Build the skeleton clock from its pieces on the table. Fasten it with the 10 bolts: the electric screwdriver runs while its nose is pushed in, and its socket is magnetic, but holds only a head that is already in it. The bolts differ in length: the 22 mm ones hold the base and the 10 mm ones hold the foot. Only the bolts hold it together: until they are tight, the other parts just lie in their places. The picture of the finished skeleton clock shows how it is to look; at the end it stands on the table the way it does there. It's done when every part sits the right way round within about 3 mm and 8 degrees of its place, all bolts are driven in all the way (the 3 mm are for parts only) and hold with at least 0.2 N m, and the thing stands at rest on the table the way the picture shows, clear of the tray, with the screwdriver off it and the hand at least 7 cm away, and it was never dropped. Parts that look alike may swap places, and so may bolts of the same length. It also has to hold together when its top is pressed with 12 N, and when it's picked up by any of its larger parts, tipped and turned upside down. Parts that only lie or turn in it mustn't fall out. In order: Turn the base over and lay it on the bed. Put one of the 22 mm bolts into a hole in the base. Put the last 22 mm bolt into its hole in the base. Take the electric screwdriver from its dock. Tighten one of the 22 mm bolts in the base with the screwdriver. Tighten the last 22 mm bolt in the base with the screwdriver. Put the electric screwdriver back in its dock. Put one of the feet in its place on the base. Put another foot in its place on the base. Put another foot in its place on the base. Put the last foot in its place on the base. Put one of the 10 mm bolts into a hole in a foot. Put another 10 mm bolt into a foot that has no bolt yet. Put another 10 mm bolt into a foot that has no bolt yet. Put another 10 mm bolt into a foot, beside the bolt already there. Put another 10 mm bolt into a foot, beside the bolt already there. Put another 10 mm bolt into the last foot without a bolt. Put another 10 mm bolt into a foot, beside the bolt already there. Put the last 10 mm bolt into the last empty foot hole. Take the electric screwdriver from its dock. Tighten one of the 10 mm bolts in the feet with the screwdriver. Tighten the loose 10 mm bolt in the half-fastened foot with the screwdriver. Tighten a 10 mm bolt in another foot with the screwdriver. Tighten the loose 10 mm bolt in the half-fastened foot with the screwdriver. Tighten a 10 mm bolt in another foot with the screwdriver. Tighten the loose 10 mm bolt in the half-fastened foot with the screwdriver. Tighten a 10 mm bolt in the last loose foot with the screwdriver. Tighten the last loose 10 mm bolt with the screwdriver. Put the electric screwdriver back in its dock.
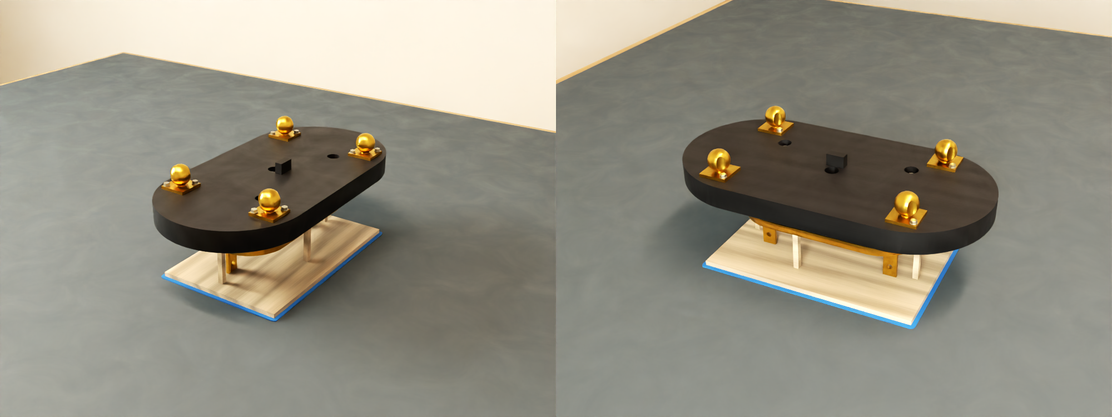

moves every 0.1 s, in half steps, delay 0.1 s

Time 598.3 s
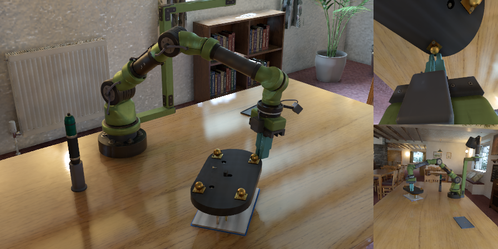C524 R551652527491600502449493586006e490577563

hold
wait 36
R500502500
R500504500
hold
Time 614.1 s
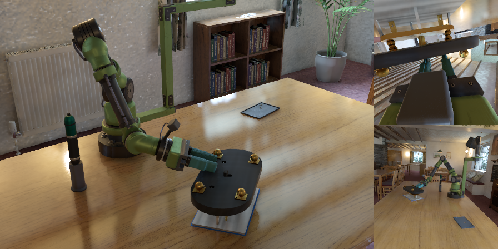C524 R518651515595530493507500600030e433567547

hold
hold
hold
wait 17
R500496500
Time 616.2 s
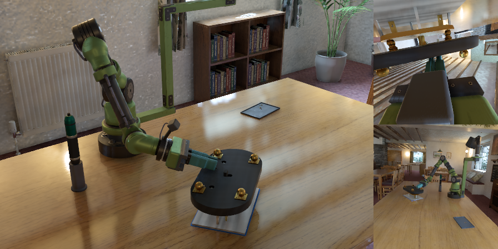C524 R518651515595530493507500600006e433567547

R502490500
R504482497501498504500
R504474491500496510500
R509464484498494519500
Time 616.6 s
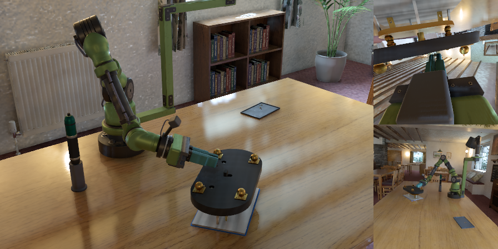C524 R518648515595532494506500600006e434566549

R516456479497490529500
R523450471497486537500
R528452464497486545500
R529460460493486550500
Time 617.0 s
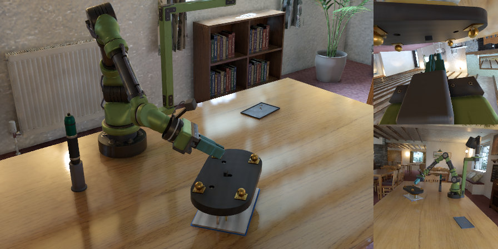C524 R522638509584554501497503600006e441559559

R529470458490484553500
R528482456488482555500
R526494454486484556500
R525510452484484554500
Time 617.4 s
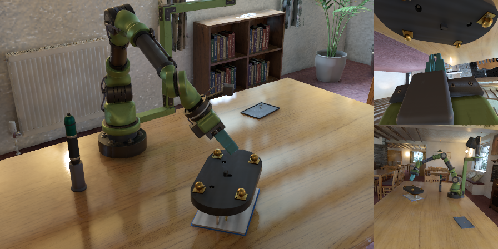C524 R529632499556583504482507598006e453560559

R525522452482484552500
R524532453481484550500
R520540457480484547500
R518546464483484540500
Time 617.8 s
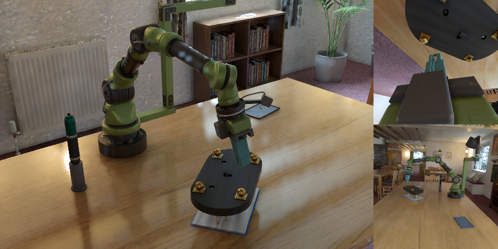C524 R534637489520598497467509594006e472572552

R513546473488488531500
R509544482492492522500
R506536489495494515500
R503526493
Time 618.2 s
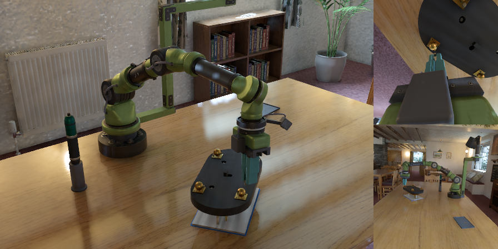C524 R537647484499599490458509590006e485586548

R499516494500500502500
R500510498
R500506498
hold
